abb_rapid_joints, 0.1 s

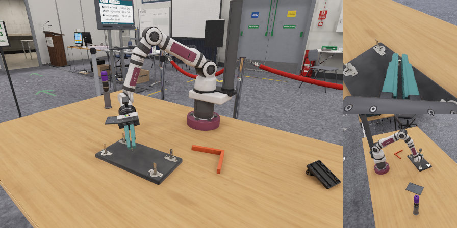R joints 30 55 104 66 74 11, 471 -23 840, 55 71 -44, 74 -65 -14, 6. Camera 907 503 1232, -73 -57 -38, -62 79 0
MoveAbsJ [30.1,54.9,104.1,65.9,74.3,11.3], vmax, fine, tool0;
g_MoveTo 6.2;

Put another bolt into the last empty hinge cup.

MoveAbsJ [26.6,58.2,102.8,66.0,79.5,1.4], vmax, fine, tool0;
g_MoveTo 0.0;
